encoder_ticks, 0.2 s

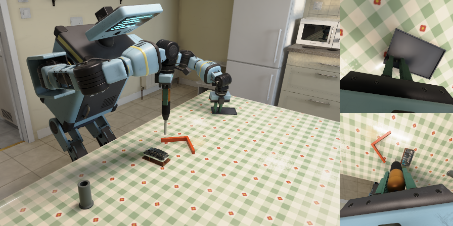R joints 132 14 -82 90 -79 101 47, 491 -19 1010, 0 0 -100, 50 -87 0, 34. L joints 100 68 -80 87 -104 92 151, 478 519 777, -16 18 -97, 75 66 0, 17. Torso joints 355. Base. Camera 1109 -866 1429, -52 74 -41, 81 59 3
3549,2212,1118,3071,1147,3196,2587,34,3184,2826,1135,3039,865,3092,3763,17,355,0,0,2048

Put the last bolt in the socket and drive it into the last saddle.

3550,2212,1119,3070,1148,3197,2587,0,3184,2826,1135,3039,865,3092,3763,0,355,0,0,2048
